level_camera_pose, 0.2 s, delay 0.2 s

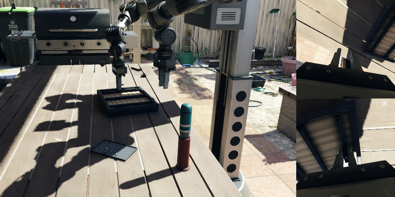R -154 482 1507, 0 100 0, -33 0 94, 13. L 72 363 1176, 0 100 0, -45 0 89, 28. Base. Camera 543, 1 34 94, 100 -2 0
R462620627500600500467500594013 L518591544500600500455500589028 B500500500

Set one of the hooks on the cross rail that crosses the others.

R462621627501600500467500594024
